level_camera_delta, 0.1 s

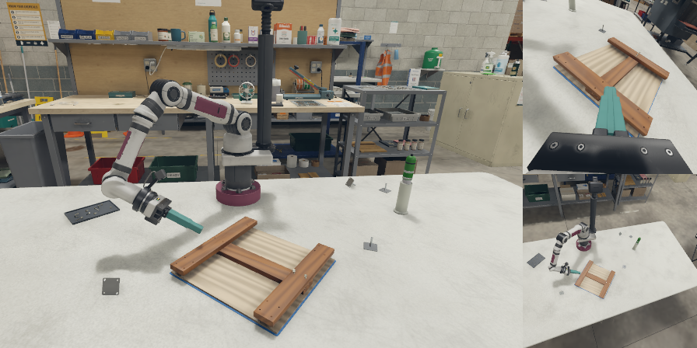R -161 439 723, 88 46 -10, -1 -19 -98, 0. Camera 1278, 1 36 93, 100 -2 0

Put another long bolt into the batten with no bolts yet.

R462500526491493515500
